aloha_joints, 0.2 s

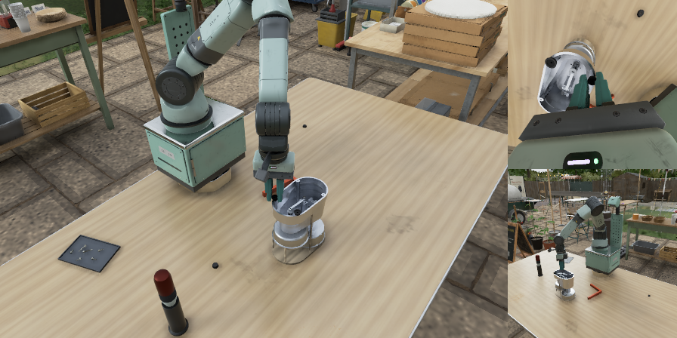R joints -32 42 -53 120 -130 -44 4, 405 -97 201, 0 0 -100, -84 -54 0, 16. Camera 862 -647 848, -54 57 -62, 75 66 -5
[-0.555, 0.727, -0.929, 2.087, -2.277, -0.772, 0.073, 0.17]

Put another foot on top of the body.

[-0.554, 0.729, -0.925, 2.090, -2.272, -0.767, 0.071, 0.00]
